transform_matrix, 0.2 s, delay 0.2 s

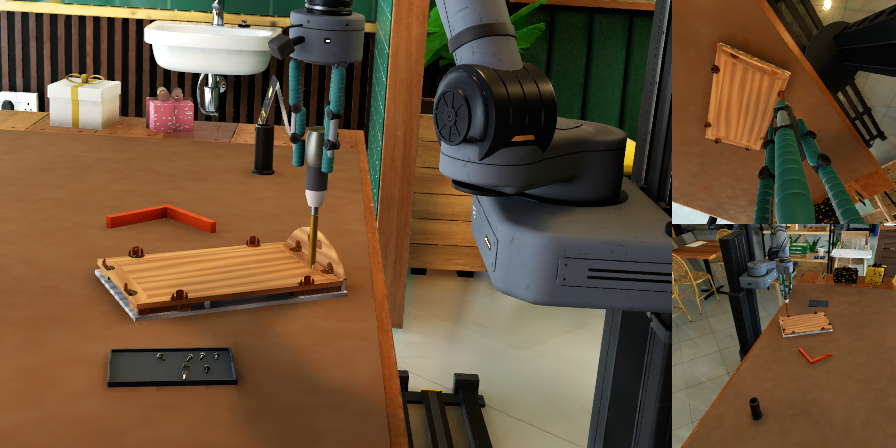R 357 -206 208, 1 -2 -100, -100 -4 -1, 37. Base. Camera 337 1227 528, -1 -96 -28, -100 -1 6
matrix: 0.040 -0.999 0.015 0.357 -0.999 -0.040 -0.024 -0.206 0.025 -0.014 -1.000 0.208; gripper: 0.037
base: 0.000 0.000 0.000

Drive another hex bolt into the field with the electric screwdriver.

matrix: 0.040 -0.999 0.015 0.359 -0.999 -0.040 -0.024 -0.204 0.025 -0.014 -1.000 0.199; gripper: 0.020
